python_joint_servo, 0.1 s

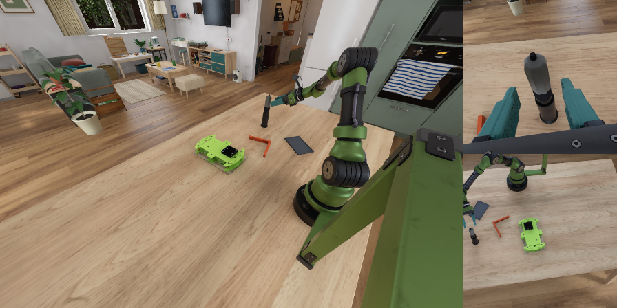R joints 54 36 -5 92 61 67 43, 436 -366 178, 86 13 -49, 16 -99 1, 56. Camera 37 439 553, 50 -54 -67, -73 -68 0
arm.servo_j([0.950, 0.629, -0.082, 1.598, 1.070, 1.171, 0.757])
arm.gripper.move(0.056)

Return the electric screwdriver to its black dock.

finish()
